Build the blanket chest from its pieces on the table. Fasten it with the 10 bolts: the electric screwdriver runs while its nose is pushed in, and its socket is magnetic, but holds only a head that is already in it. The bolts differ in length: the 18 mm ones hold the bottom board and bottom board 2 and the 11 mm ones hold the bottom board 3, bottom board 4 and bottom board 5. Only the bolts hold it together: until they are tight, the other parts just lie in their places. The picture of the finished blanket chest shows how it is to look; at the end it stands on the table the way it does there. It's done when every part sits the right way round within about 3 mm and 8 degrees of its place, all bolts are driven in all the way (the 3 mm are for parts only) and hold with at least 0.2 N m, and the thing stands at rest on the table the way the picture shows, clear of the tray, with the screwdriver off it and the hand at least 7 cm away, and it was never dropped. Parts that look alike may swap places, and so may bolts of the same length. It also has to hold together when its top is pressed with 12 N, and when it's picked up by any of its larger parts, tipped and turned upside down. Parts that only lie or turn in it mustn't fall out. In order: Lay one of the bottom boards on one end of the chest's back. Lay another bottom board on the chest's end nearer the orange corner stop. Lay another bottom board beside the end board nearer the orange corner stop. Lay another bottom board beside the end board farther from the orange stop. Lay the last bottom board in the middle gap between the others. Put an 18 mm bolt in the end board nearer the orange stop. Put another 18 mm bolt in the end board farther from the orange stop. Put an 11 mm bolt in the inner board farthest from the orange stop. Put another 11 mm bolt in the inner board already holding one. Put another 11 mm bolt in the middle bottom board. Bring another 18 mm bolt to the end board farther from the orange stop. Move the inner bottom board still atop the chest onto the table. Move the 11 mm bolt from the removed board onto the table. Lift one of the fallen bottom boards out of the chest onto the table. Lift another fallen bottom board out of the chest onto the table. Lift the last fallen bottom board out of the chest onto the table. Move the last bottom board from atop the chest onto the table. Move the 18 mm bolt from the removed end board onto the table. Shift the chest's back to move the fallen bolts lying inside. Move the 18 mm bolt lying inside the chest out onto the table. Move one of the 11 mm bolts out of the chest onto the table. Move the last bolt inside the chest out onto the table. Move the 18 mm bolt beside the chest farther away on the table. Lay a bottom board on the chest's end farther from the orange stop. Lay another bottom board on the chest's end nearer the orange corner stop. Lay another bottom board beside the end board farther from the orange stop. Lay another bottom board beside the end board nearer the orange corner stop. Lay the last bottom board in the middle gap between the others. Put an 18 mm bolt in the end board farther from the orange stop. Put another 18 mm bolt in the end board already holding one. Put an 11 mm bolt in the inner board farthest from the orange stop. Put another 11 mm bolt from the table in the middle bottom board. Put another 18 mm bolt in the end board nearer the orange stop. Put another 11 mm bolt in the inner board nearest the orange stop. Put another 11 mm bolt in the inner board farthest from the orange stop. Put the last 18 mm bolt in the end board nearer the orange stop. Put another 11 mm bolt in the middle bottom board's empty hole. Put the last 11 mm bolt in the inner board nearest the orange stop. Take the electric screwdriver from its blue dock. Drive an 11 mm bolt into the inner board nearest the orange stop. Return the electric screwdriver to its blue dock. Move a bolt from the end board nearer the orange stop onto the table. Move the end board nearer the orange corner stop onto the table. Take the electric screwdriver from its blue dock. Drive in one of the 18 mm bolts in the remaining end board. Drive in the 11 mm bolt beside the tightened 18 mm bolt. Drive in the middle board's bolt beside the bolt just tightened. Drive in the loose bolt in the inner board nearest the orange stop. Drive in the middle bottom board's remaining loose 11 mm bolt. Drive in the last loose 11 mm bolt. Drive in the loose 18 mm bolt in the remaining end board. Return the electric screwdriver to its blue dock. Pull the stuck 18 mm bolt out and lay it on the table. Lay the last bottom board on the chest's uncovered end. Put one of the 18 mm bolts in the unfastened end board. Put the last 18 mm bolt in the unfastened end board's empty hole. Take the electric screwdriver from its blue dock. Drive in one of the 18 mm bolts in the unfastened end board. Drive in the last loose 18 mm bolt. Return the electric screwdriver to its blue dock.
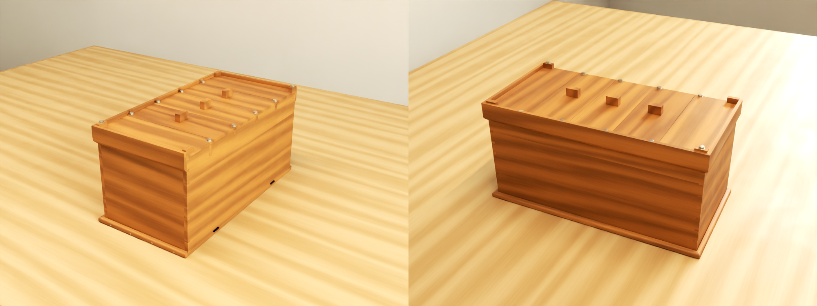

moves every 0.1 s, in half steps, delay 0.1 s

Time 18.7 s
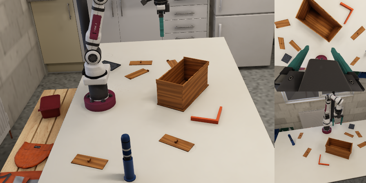C529 R519653662500600500495500400080

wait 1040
R500502502500500500460
R503510510500500500460
R507522520500498500460
R510538534500496500460
R515552549500494500468
R517566563500494500500
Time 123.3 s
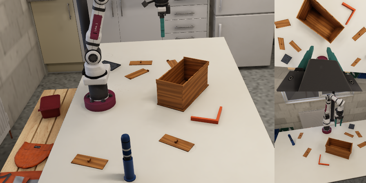C529 R521657666500600500497500400040

R518576575502492500500
R518582579502492500500
R520582579502492498500
R522580579502492498500
R522578577502492498500
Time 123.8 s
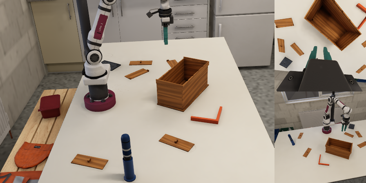C529 R525677684499600499503499400022

R522578575502492498500
R522580575504492498500
R522580577504492498500
R522578579502492498500
R522578579502492498500
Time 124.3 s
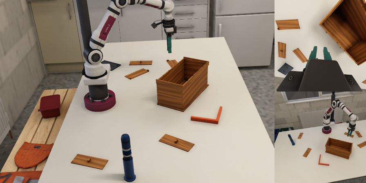C529 R531698704499600499510499401022

R522580577502492498500
R522580577504492498500
R522578577504492498500
R524578577502492498500
R524576575502492498500
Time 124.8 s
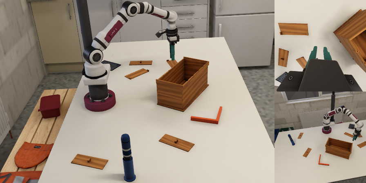C529 R537720726499600499518499402022

R522568569504494498500
R515556559504494498500
R510542543
R507530526
R505516514502498500500
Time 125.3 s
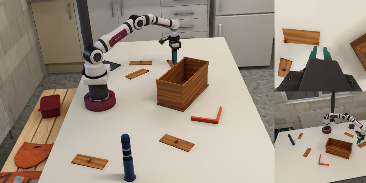C529 R540734739500600499523499403022

R502504506
hold
hold
hold
hold
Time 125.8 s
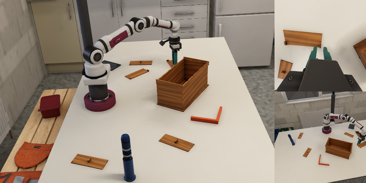C529 R541736741500600500523500403022

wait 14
R500502500500500500496
R500506500
R500512500
R500520498500500500506
R500526498
R500528498
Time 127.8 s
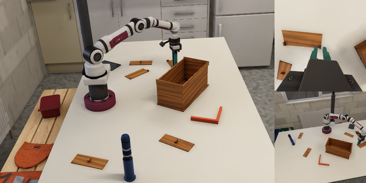C529 R541738741500600500523500403018

R500524498
R500518500
R500510502
hold
hold
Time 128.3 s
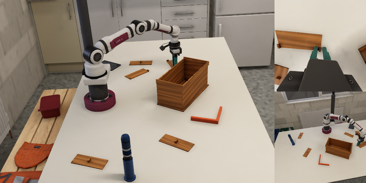C529 R541744741500600500523500403018

R500500500500500500482
hold
hold
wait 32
R502498500
R502492500
